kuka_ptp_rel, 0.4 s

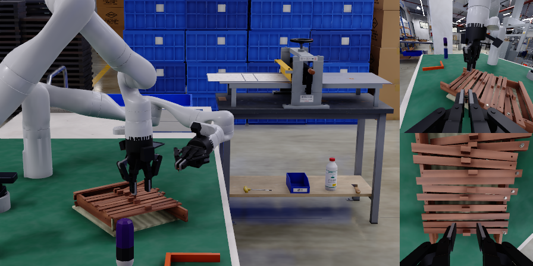R joints 5 38 -38 102 30 50 68, 452 -109 112, 1 0 -100, 82 57 1, 37. L joints -21 103 -95 52 -156 -86 -91, 565 57 123, -46 -87 -18, -89 46 8, 6. Camera 585 -1731 669, 2 97 -24, 100 -2 0

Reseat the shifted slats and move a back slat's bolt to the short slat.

R: PTP_REL {A1 -3.86, A2 0.64, A3 -0.22, A4 -1.62, A5 -0.11, A6 1.63, A7 4.48}
L: GRIP(0.0)
